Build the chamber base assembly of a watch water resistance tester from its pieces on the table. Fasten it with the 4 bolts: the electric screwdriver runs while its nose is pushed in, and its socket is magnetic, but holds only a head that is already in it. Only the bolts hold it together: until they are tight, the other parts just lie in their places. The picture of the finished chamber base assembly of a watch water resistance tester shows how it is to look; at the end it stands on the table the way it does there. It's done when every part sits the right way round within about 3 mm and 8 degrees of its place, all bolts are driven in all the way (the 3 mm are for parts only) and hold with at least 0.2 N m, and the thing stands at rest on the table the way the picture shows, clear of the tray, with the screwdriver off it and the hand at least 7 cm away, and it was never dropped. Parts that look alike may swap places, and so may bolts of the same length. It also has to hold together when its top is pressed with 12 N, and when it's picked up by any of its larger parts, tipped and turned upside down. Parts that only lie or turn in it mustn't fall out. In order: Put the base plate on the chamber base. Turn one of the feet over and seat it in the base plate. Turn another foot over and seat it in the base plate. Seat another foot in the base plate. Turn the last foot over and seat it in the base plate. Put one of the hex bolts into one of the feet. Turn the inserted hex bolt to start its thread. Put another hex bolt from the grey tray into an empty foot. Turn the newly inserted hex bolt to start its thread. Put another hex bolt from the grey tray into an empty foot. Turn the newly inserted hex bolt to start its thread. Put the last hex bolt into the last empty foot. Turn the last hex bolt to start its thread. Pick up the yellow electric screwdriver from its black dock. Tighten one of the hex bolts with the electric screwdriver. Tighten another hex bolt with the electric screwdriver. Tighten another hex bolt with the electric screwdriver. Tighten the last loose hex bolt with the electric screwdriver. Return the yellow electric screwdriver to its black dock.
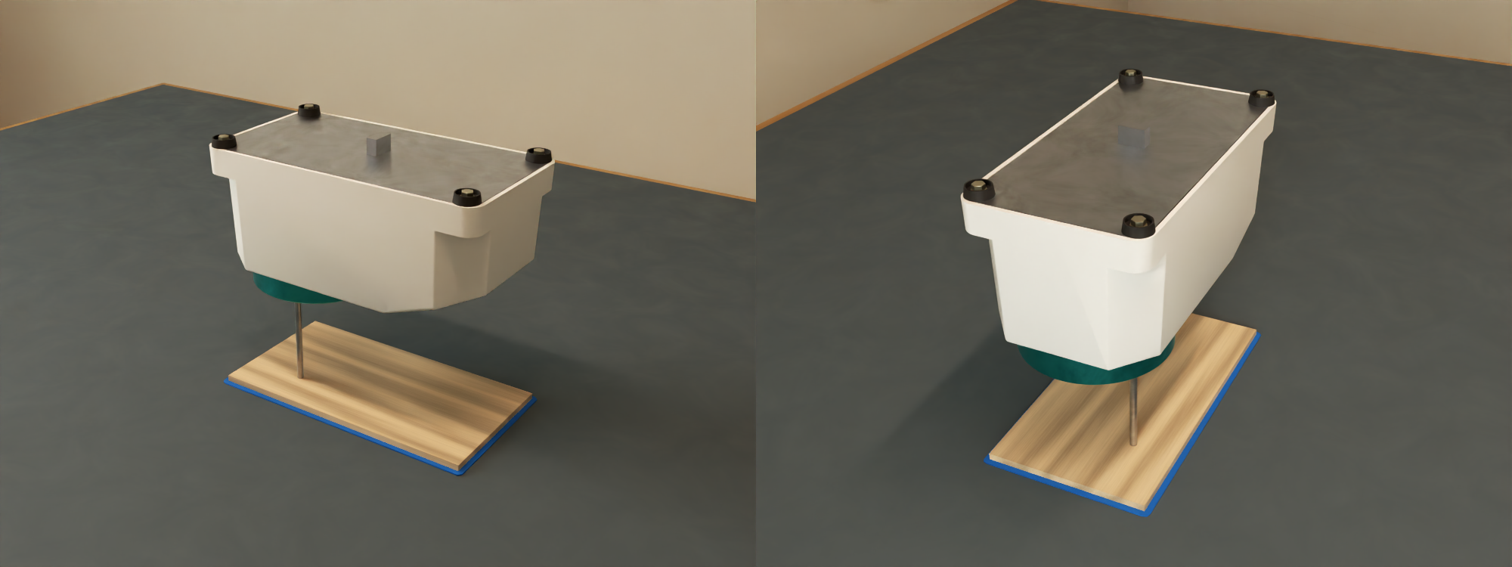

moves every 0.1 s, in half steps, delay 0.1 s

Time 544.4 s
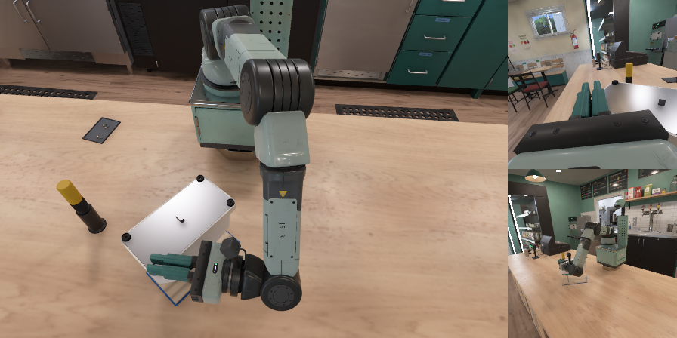C551 R453633302401494513513497599008e508574347

R500500500
hold
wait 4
R500502500
hold
R500504500
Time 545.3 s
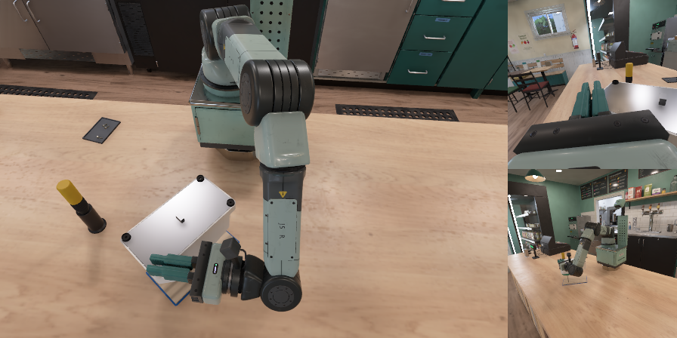C551 R453633302401494513513497599008e508574347

hold
R500504500
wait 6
R500502500
hold
hold
R500504500
hold
hold
R500502500
hold
hold
hold
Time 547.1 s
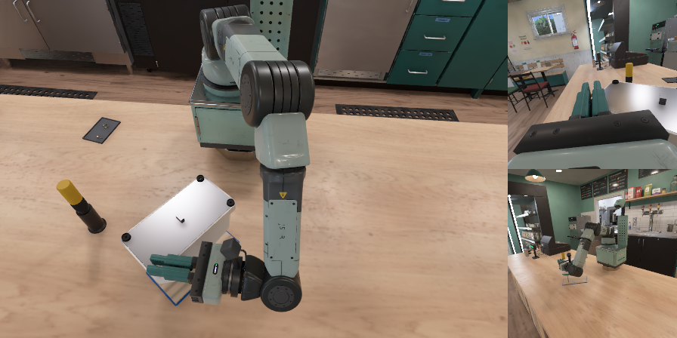C551 R453633302401494513513497599008e508574347

hold
hold
hold
Re542510510
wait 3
R500504500
hold
hold
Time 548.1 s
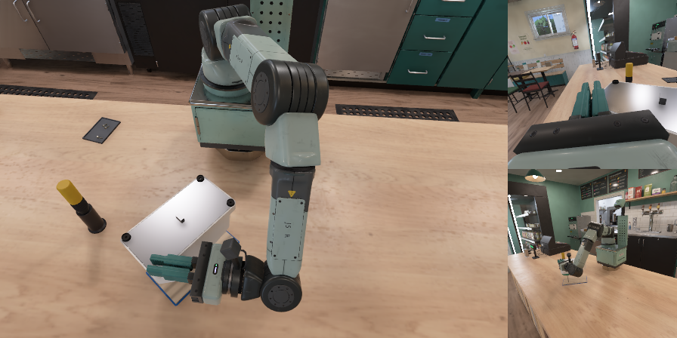C551 R453633302401494513513497599008e513576349

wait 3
R499502502
R498500504
hold
R498502499
R499500497
hold
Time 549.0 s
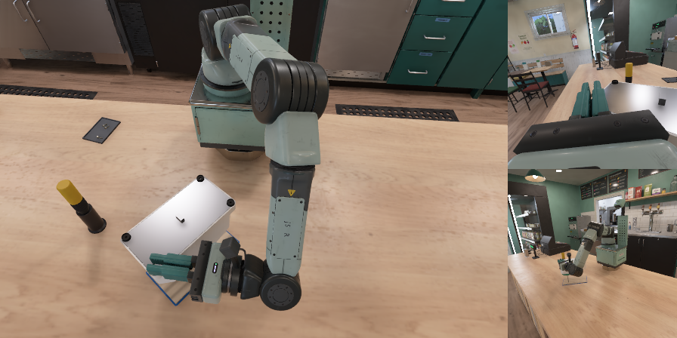C551 R453633302401494513513497599008e513575349

R502500496
R504500497
hold
R504502502
R501502503
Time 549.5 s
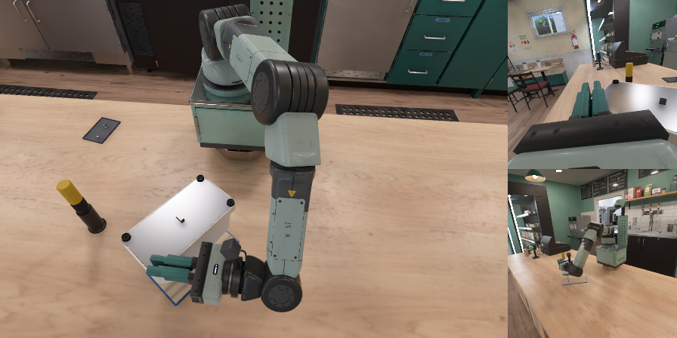C551 R453633302401494513513497599008e513576349

R500502504
R498502504500500500500
R499500502
R498500499
hold
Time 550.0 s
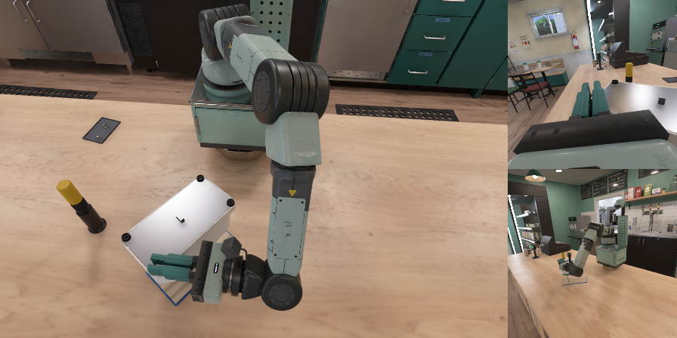C551 R453633302401494512513497599008e514575349

hold
R501500498
hold
R500500500
R499502502
hold
R500504500
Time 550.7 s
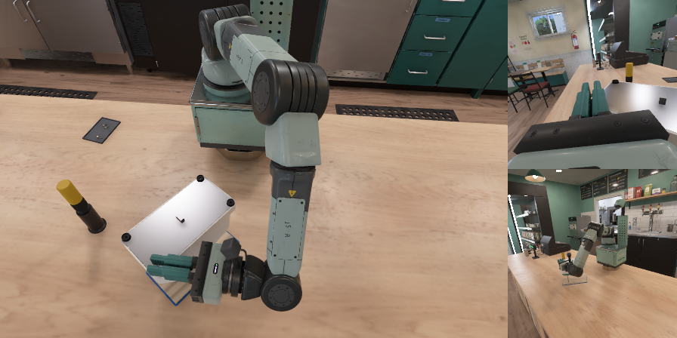C551 R453633302401494512513497599008e514576349

hold
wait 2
R500500500
R500502500
R500504500
hold
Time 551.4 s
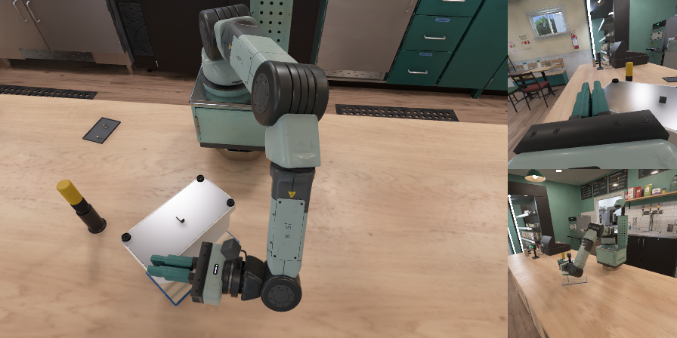C551 R453634302401494513513497599008e514576349

R500502500
R500502500
R500504500
hold
R500502500
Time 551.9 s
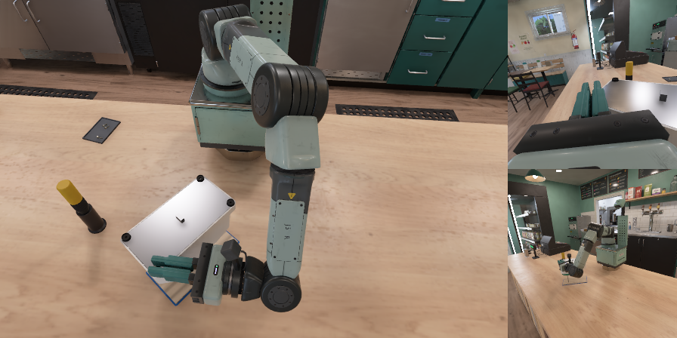C551 R453635302401494513513497599008e514577348

R500502500
hold
R500502500
hold
hold
Re541514512
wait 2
